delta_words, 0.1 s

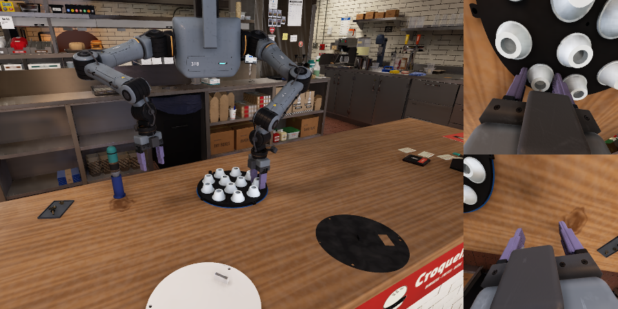R -310 449 990, 5 100 -4, -63 0 -78, 72. L 112 571 1061, -1 100 0, -47 0 88, 54. Base. Camera 597, 0 38 92, 100 0 0

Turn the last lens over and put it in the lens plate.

R away 1 tipaway 0 L down 1 away 1 tipaway 0 open 15 B500500500
